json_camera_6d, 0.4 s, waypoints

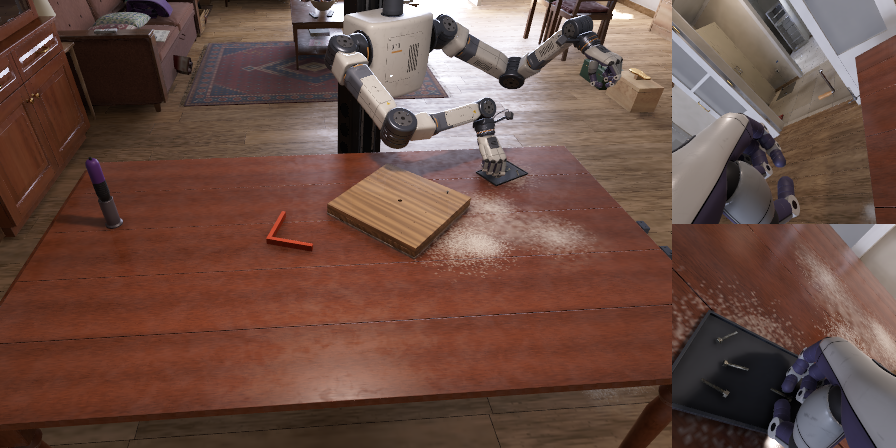R 528 -165 1595, 0 78 62, 32 59 -74, 1, tips 18 35 106, 19 59 107, 6 42 72, -9 40 64, -21 39 59. L 860 -434 1502, 18 93 32, -45 -21 87, 3, tips 17 -34 106, 18 -61 108, 6 -43 75, -10 -40 66, -21 -39 60. Base. Camera 856, 0 -78 -62
{"right": {"position": [0.528, -0.165, 1.595], "rotation": [0.947, -0.200, 0.251, 0.321, 0.590, -0.741], "gripper": 0.001, "thumb": [0.018, 0.035, 0.106], "index": [0.019, 0.059, 0.107], "middle": [0.006, 0.042, 0.072], "ring": [-0.009, 0.040, 0.064], "little": [-0.021, 0.039, 0.059]}, "left": {"position": [0.860, -0.434, 1.502], "rotation": [-0.874, 0.305, -0.379, -0.451, -0.213, 0.867], "gripper": 0.003, "thumb": [0.017, -0.034, 0.106], "index": [0.018, -0.061, 0.108], "middle": [0.006, -0.043, 0.075], "ring": [-0.010, -0.040, 0.066], "little": [-0.021, -0.039, 0.060]}, "base": [0.000, 0.000, 0.000]}

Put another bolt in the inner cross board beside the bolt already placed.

{"right": {"position": [0.528, -0.164, 1.595], "rotation": [0.947, -0.199, 0.251, 0.320, 0.591, -0.740], "gripper": 0.000, "thumb": [0.018, 0.038, 0.105], "index": [0.019, 0.058, 0.107], "middle": [0.006, 0.043, 0.073], "ring": [-0.010, 0.040, 0.065], "little": [-0.021, 0.039, 0.059]}, "left": {"position": [0.861, -0.433, 1.502], "rotation": [-0.873, 0.305, -0.381, -0.452, -0.214, 0.866], "gripper": 0.003, "thumb": [0.017, -0.034, 0.106], "index": [0.018, -0.061, 0.108], "middle": [0.006, -0.043, 0.075], "ring": [-0.010, -0.040, 0.066], "little": [-0.021, -0.039, 0.060]}, "base": [0.000, 0.000, 0.000]}
